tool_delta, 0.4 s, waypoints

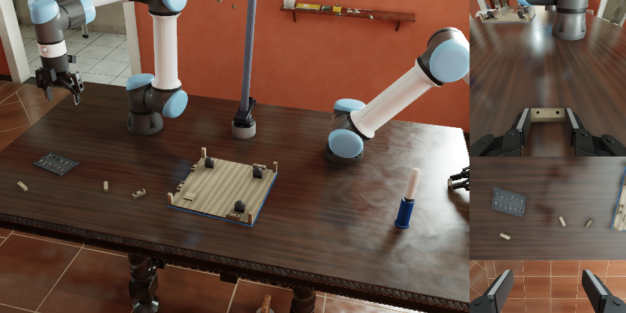R -532 707 1362, 0 100 0, 97 0 -25, 85. L 797 1044 1391, -82 50 27, 31 0 95, 45. Camera 1075, 0 56 83, 100 -1 0

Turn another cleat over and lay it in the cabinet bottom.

R500500500500500500500 L515499497506481496488
